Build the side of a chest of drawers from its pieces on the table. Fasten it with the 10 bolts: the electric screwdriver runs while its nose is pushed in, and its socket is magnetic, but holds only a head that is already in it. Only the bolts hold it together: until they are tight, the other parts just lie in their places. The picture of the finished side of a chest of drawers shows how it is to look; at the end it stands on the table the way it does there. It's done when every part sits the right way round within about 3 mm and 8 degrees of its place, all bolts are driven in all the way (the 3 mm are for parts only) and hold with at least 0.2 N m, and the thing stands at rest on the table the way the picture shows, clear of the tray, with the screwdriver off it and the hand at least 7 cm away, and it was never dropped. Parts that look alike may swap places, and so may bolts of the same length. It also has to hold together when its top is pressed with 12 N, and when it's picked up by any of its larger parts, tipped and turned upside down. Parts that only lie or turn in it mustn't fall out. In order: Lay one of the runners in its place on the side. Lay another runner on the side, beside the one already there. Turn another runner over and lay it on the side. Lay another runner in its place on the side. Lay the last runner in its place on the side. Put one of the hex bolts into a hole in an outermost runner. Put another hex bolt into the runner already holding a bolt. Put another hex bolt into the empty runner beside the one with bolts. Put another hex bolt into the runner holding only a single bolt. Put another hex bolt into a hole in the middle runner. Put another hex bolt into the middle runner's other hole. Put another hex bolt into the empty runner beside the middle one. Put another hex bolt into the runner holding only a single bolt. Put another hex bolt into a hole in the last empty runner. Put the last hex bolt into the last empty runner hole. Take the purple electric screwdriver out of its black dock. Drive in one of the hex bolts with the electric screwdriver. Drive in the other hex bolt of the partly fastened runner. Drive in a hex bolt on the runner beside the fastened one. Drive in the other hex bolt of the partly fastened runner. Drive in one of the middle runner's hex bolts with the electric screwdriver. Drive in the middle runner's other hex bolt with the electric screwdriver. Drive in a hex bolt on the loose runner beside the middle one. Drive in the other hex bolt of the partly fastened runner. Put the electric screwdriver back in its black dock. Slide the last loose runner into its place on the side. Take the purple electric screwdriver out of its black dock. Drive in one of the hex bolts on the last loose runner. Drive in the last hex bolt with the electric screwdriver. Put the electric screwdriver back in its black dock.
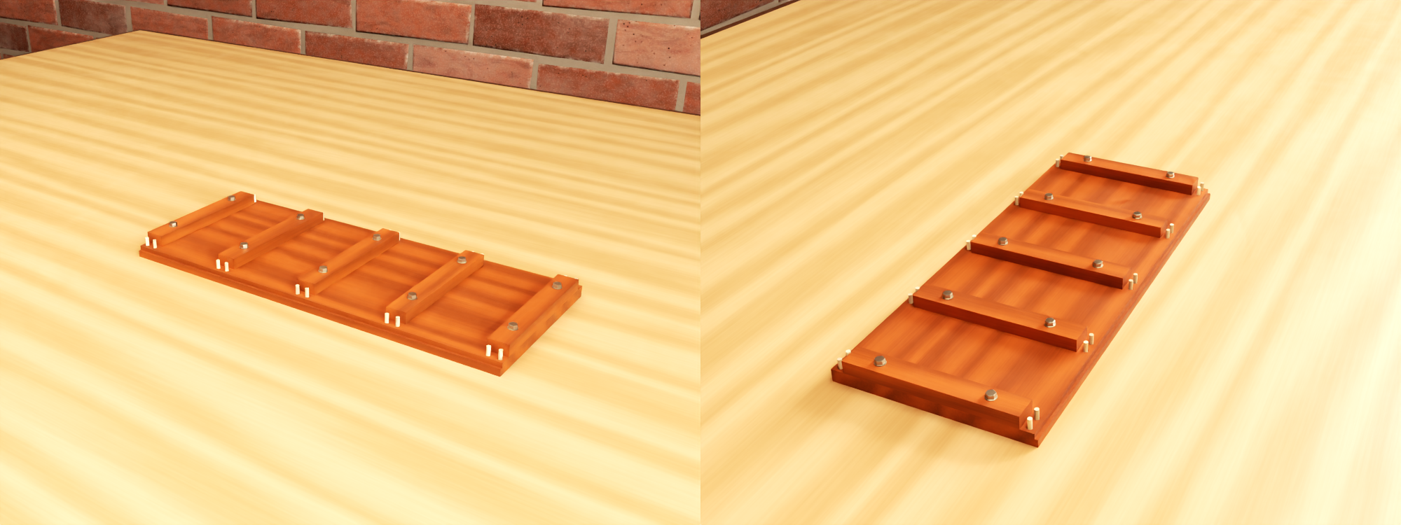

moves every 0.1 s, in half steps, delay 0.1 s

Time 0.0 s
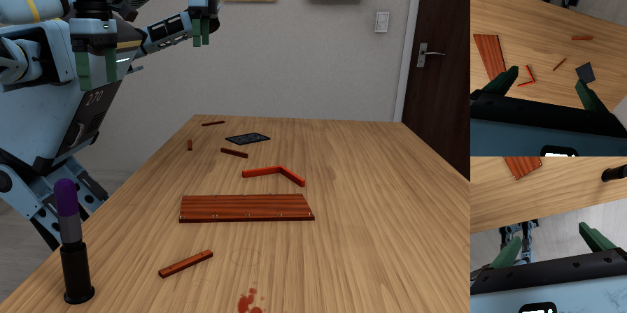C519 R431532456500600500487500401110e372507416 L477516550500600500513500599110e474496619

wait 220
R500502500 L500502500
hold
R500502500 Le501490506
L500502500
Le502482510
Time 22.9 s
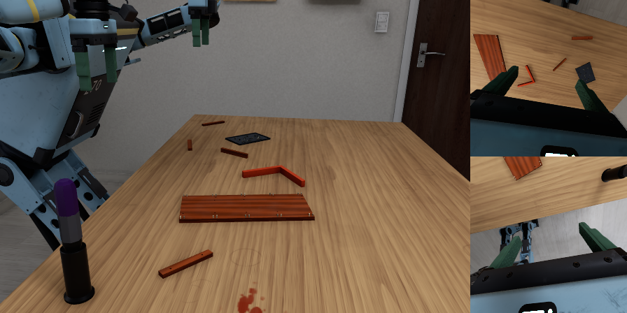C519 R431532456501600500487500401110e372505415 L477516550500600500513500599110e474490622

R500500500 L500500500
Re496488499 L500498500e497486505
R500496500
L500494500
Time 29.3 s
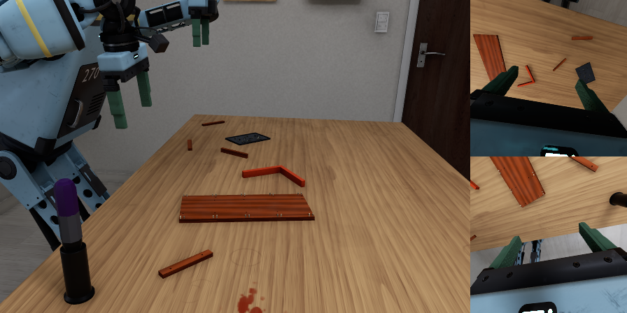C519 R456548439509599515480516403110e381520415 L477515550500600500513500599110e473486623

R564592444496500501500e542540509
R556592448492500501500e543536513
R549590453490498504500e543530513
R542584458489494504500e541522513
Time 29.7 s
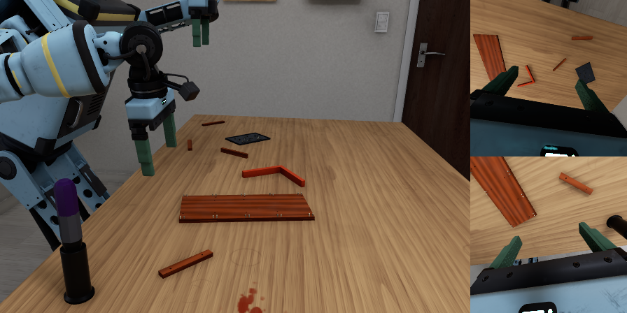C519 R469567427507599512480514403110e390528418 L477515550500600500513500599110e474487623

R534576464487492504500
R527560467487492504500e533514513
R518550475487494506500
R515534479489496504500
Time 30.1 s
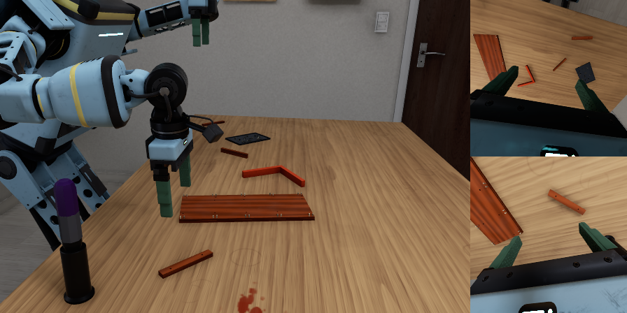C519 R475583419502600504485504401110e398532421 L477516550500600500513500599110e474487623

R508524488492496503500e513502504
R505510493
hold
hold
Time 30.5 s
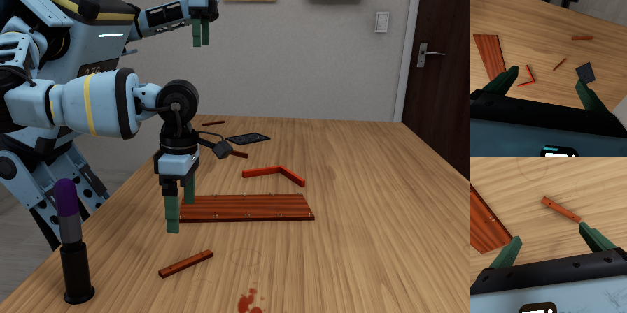C519 R477587417500600500487500401110e400532421 L477516550500600500513500599110e474487623

hold
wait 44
L501504504
L500508510500498500500e498494514
L501520530500494500500e495488539
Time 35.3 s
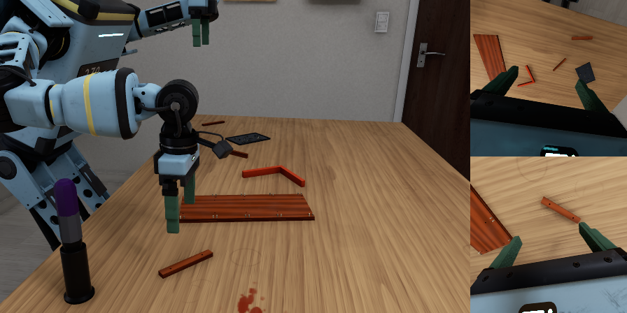C519 R477587417500600500487500401110e400532422 L477516550500600500513500599110e474487624

L499534555500490500500e489482569
L499548575500488500500e489498587
L500548585500486500460
L501552589500484502460
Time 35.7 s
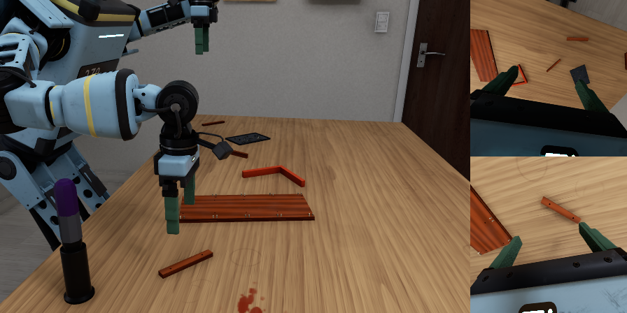C519 R477587417500600500487500401110e400533421 L477524563501600500506500600110e471487641

L499554591500484502460
L499554591500484500460
L501556591500484500460e467532589
L503558589500484500466
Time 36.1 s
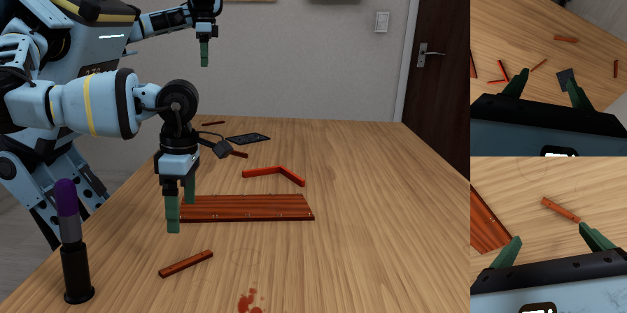C519 R477587417500600500487500401110e400533421 L477536582500600499493501600059e466495661

L501556589500486500500
L501554589502486500500
L501554591502484500500e444528575
L501556591500484500500
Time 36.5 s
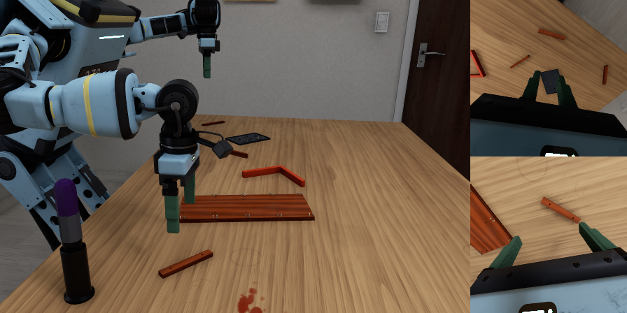C519 R477587417500600500487500401110e400533421 L478548601500600500482500598032e456502678

L501556591500484500500
L501556591500484502500
L503554589500486500500e430518553
R500500500 L503554589500486500500
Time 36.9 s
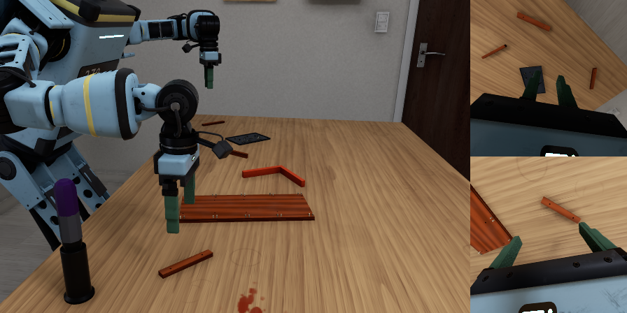C519 R477587417500600500487500401110e400532421 L479560621500600499471501596032e441508691

L501556591502484500500
L499558591502484500500
L501552591500484500500
L501554591500484500500
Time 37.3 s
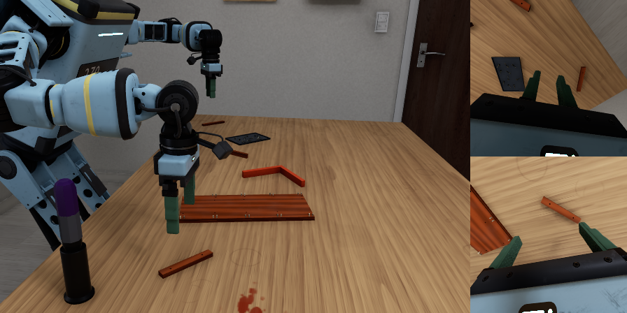C519 R477587417500600500487500401110e400532422 L479572641500600500460500592032e426511699

L501556591500484500500
L499554591500484500500
L499554591502484500500
L500550585502486500500
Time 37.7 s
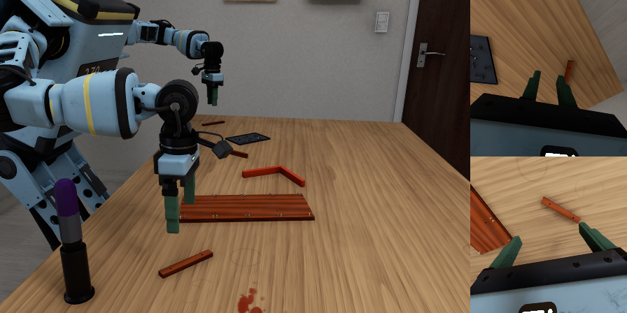C519 R477587417500600500487500401110e400532421 L479584661500600499449500586032e416511703

L501546575500488498500
L499544555500490498500
L499542531
L500536512500498500500
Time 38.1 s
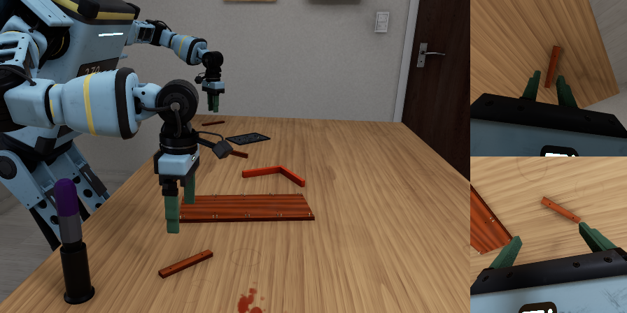C519 R477587417500600500487500401110e400532422 L479594675500600499442501582032e413512704

L500526502
L502516500
hold
hold
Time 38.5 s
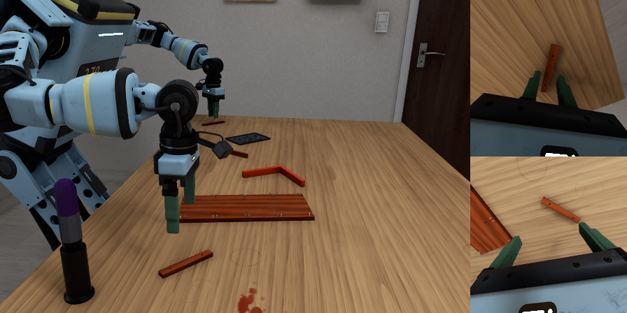C519 R477587417500600500487500401110e400532422 L480599676500600499442501581032e414513704

hold
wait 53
L500504500
L498514500
L498524500502500500500
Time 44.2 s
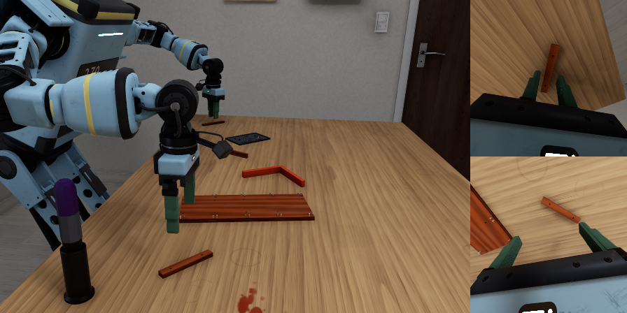C519 R477587417500600500487500401110e400532422 L479600676500600499442501581032e415513703

L500528500
L502524500
L502516500
L502508500
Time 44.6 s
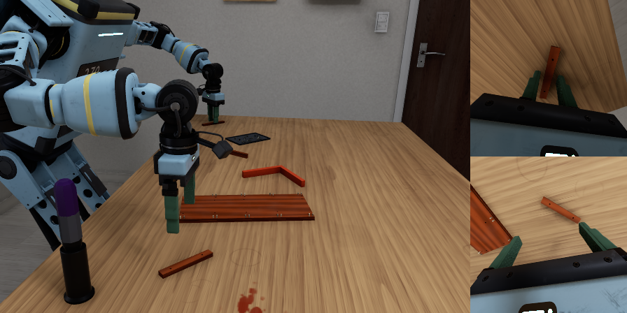C519 R477587417500600500487500401110e400532422 L479605676500600500442500581032e417514703

hold
hold
L500500498500500500468
hold
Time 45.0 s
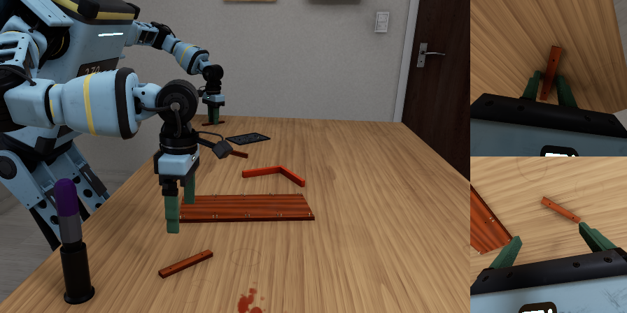C519 R477587417500600500487500401110e400532422 L480606675500600500442500581031e417515703

hold
hold
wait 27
R500492500 L498492500
R500480500 L500482500
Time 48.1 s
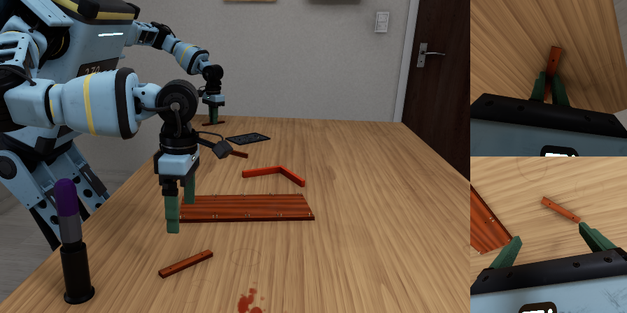C519 R477587417500600500487500401110e400532421 L480606675500600500442500581014e417514703

R500456500 L501464496500498500500
R500436500 L504450487500496500500
R500438500 L508456464500492500500
R500454500 L515474436500486500500
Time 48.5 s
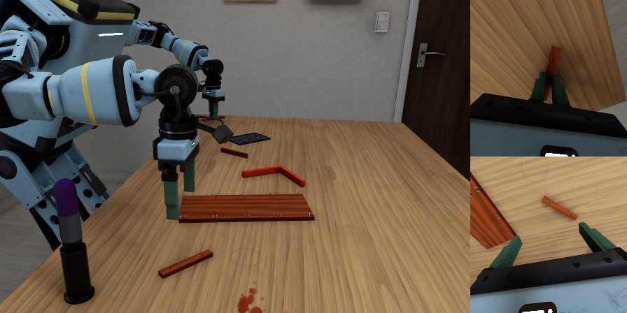C519 R477576417500600500487500401110e400528421 L480597673501600500440500580014e415513703

R500478500 L522488413500482502500e554506483
R500492500 L524492401500480500500
L525494396500478500500
L523498395498476500500
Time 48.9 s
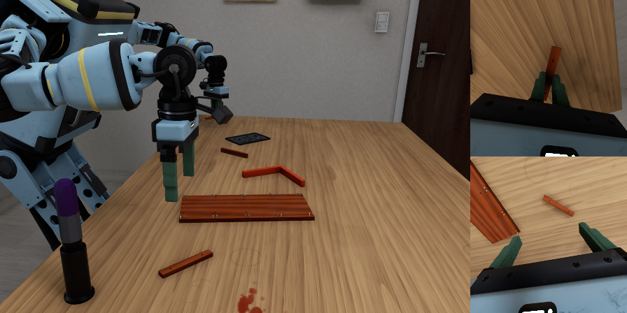C519 R477572417500600500486500401110e401527421 L484594654500600500430500571014e428515698

L525496396498478500500e576510459
L525494396500478500500
L525492396500478500500
L525492396500476498500
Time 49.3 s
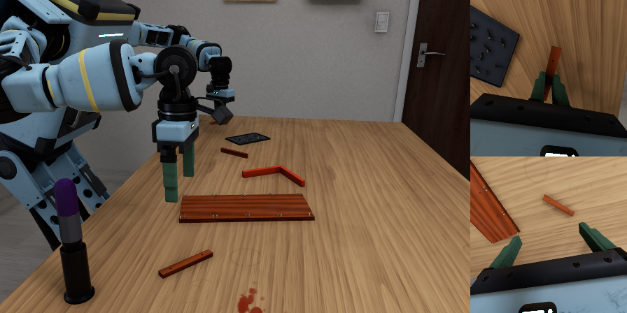C519 R477572417500600500487500401110e401528420 L489593632500600500419500558014e445518688

L525496396500476500500
L526496394500478500500e569508427
L525496396500478500500
L523496397500478498500
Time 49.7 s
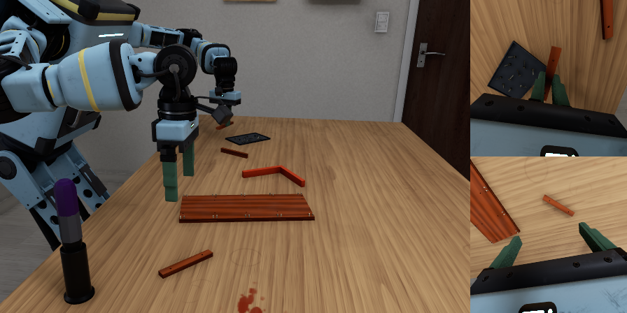C519 R477572417500600500486500401110e401528420 L495592609500600500410500544014e459520672

L523496397498478498500
L525494396498478498500
L525494396500478500500
L525496396500478500500e538502402
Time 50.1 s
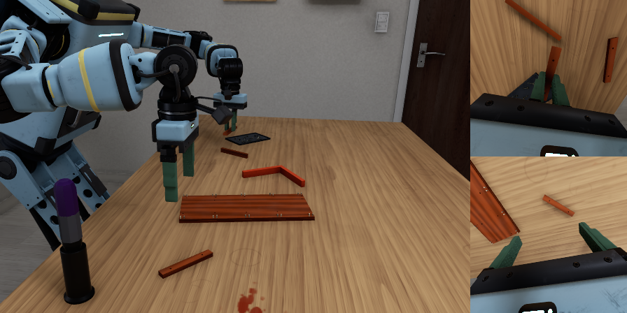C519 R477572417500600500486500401110e401528420 L500591587500600500404500528014e469523654

L525494396500478500500
L525494396500478498500
L523494397500478498500
L525492396500478498500
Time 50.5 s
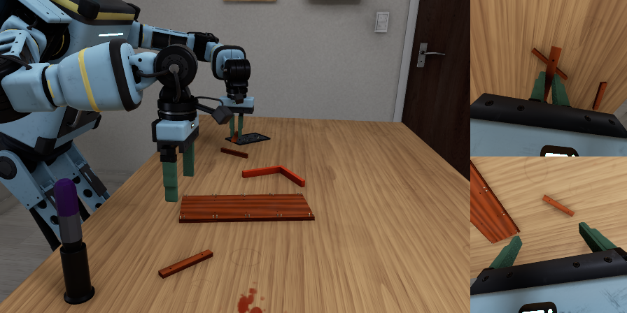C519 R477572417500600500486500401110e401528420 L505590564500600500401500511014e475523631

L524494403500478498500
L520496413500480498500
L514498441498486498500
R500500500 L509498468
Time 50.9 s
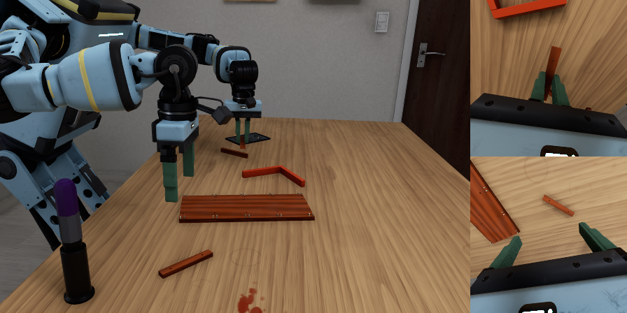C519 R477572417500600500486500401110e401528420 L509589544500600500400500496014e474524612

L504500489500498500500
hold
L500500500
hold
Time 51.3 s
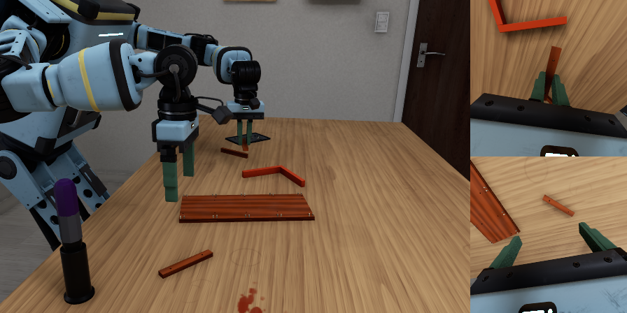C519 R477572417500600500486500401110e401528420 L510589542500600500400500494014e474524610

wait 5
B500499500
B500496500
B501492500
B502487500
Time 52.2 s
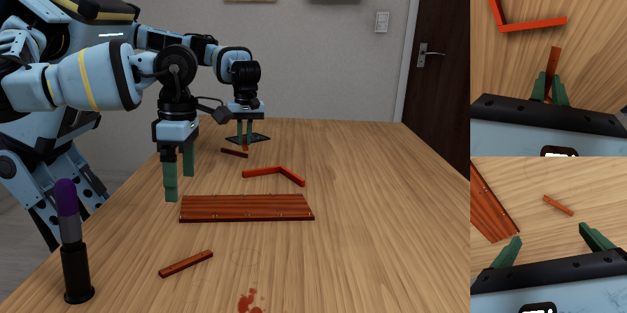C519 R477572416500600500486500401110e400528419 L510589541500600500400500494014e474524608

B502483500
B502479500
B503476500
B503473500
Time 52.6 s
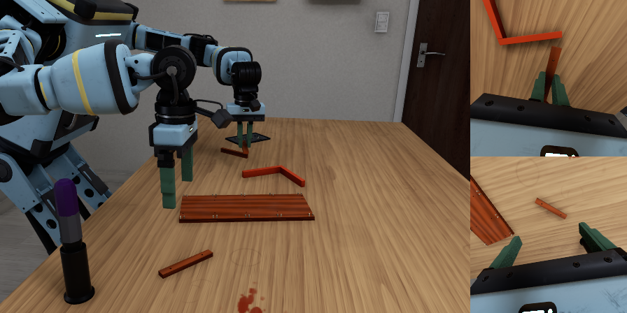C519 R477572408500600500486500401110e400528410 L510589533500600500400500494014e474524599

B503471500
B504468500
B504465500
B504464500
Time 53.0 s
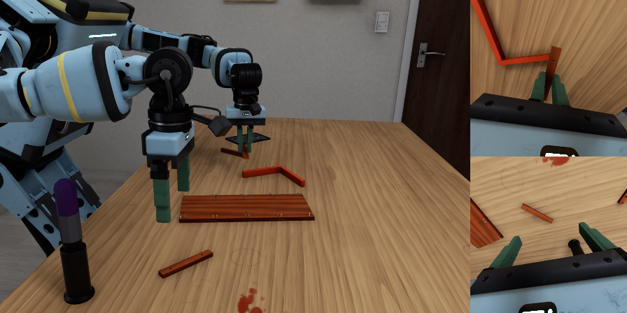C519 R476572395500600500486500401110e400528396 L509589520500600500400500494014e474524586

B504463500
B505462500
B505461501
B505461501
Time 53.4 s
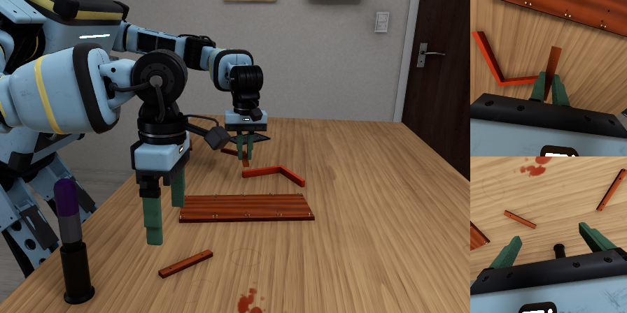C519 R476572379500600500487500401110e400528380 L509589504500600500400500494014e473524569

B504462500
B504464500
B504465500
B504467500
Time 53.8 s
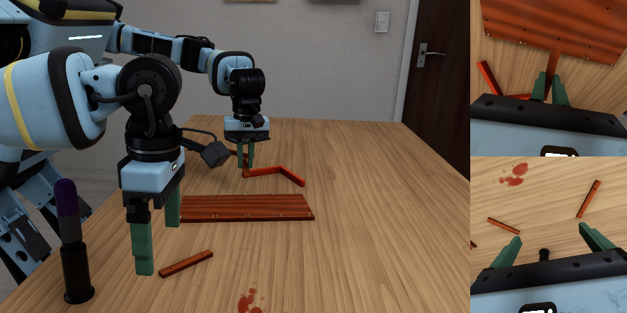C519 R476572363500600500487500401110e400528364 L509589488500600500400500494014e473524553

B504469500
B503472500
B503475500
B502478500
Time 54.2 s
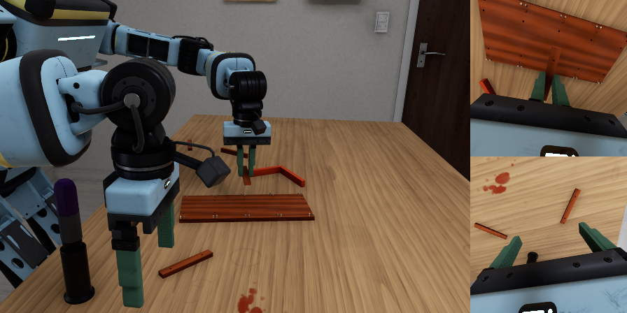C519 R476572349500600500487500401110e400528352 L509589474500600500400500494014e473524541

B502482500
B502486500
B501490500
B501494500
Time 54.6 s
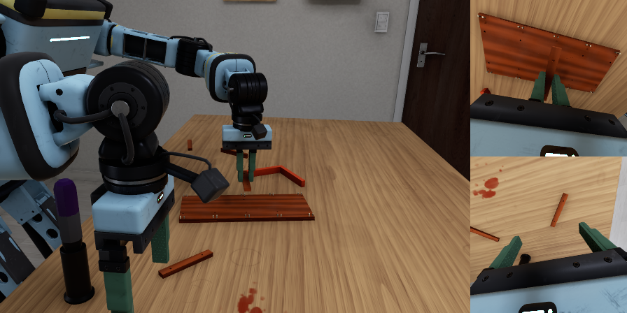C519 R476572342500600500487500401110e400528345 L509589467500600500400500494014e473524534

hold
hold
hold
hold
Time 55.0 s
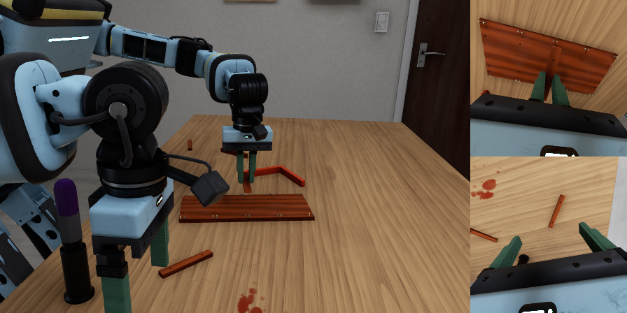C519 R476572341500600500487500401110e400528345 L509589466500600500400500494014e473524534

hold
hold
hold
hold
hold
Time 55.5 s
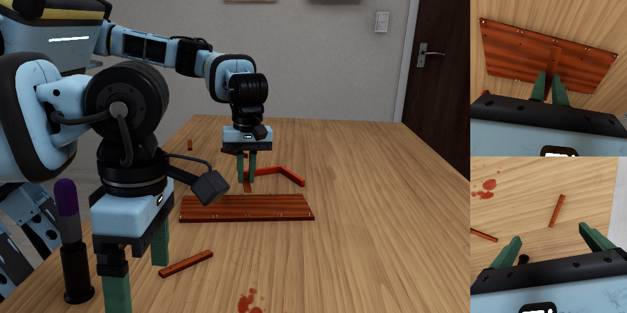C519 R476572341500600500487500401110e400528345 L509589466500600500400500494014e473524534

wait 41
L500510500
L500524500
L498542500
L500552500
L500546500
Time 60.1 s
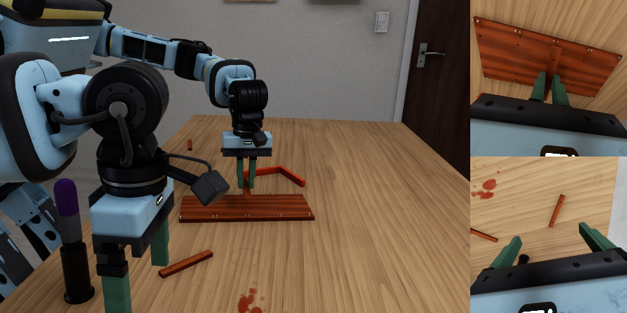C519 R476572341500600500487500401110e400528345 L509595466500600500400500494014e472528532

L500530500
L500514500
hold
hold
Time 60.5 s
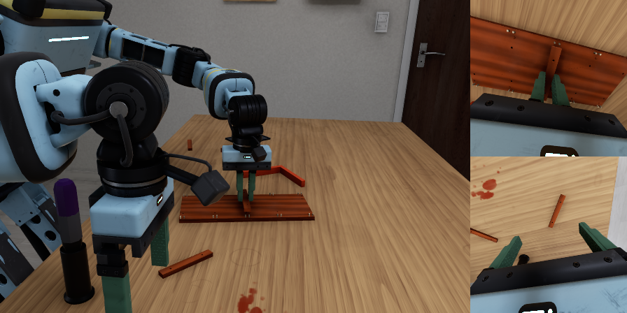C519 R476572341500600500487500401110e400528345 L509601466500600500400500494014e471530532

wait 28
L500502500
hold
L500506500
L500508500
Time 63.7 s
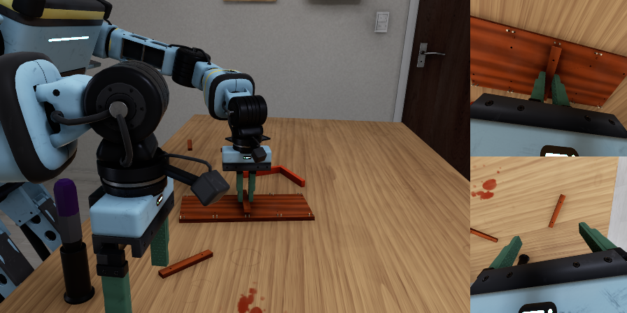C519 R476572341500600500487500401110e400528345 L509601466500600500400500494014e471530532

L500508500
L500504500
L500504500
L498506500
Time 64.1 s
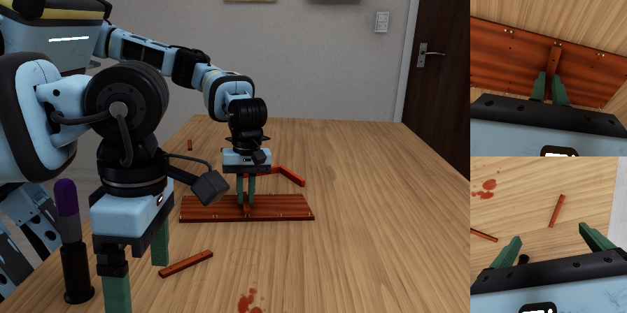C519 R476572341500600500487500401110e400528345 L509603466500600500400500494014e471531531

L498508500
L500506500
hold
hold
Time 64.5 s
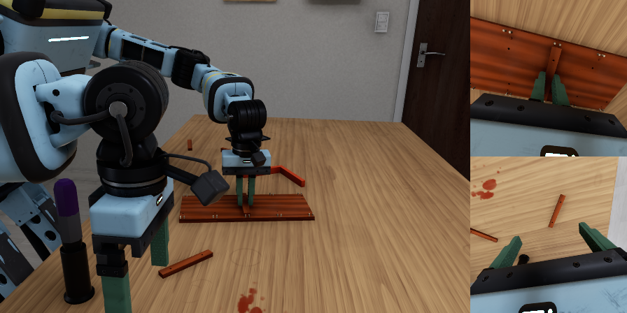C519 R476572341500600500487500401110e400528345 L508604466500600500400500494014e470531531

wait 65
L500504500500500500515
L500504500500500500513
hold
hold
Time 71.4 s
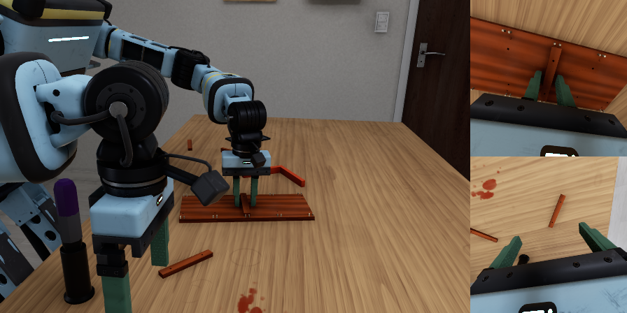C519 R476572341500600500487500401110e400528345 L508604466500600500400500494027e470531531

L500494500
L500486500
L498472502
L497454507
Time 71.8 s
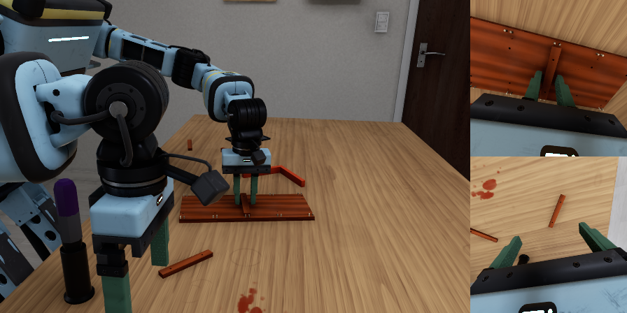C519 R476572341500600500487500401110e400528345 L508601466500600500400500494027e471530532

L492450524
L482464550
L472480574
L467492589500498502500
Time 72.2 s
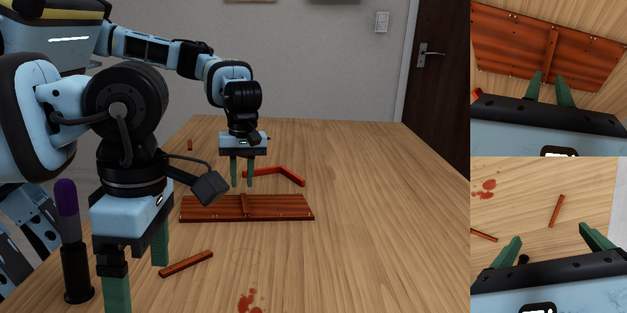C519 R476572341500600500487500401110e400528344 L505593476501600500400501494027e473526546

L464500597500498502504
L463502602
L463502602
L462502600500498502500
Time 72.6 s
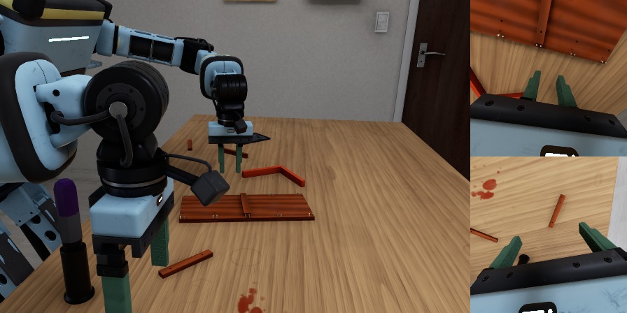C519 R476572341500600500487500401110e400528344 L497593497500600500400500493031e471525569

L460502600
L461502602500498502500
L461502602
L463502602500498500500e447484590
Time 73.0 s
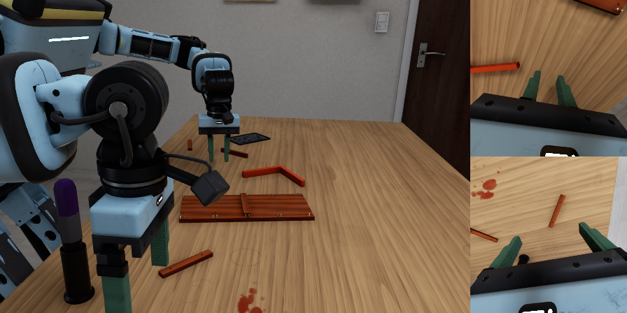C519 R476572341500600500487500401110e400528344 L489593519500600500400500492031e462524590

L465502601
L465500601
L462500600500498502500
L462500600
